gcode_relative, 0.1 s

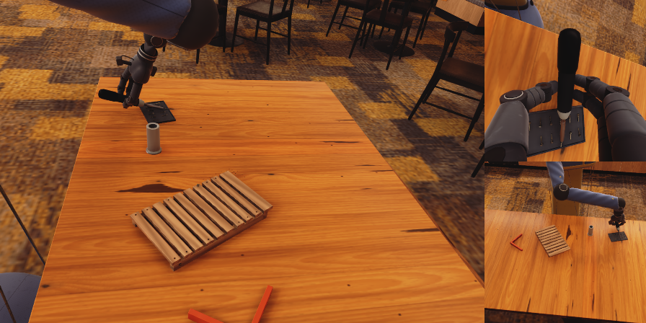R 590 249 62, -34 27 -90, 19 96 22, 22, tips 0 -22 175, 15 22 177, -15 22 177. Base. Camera 274 -962 708, 46 67 -58, 86 -50 10

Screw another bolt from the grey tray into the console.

G91 G1 X-1.7 Y-0.2 Z0.4 A0.0 B0.0 C0.0 S6.9
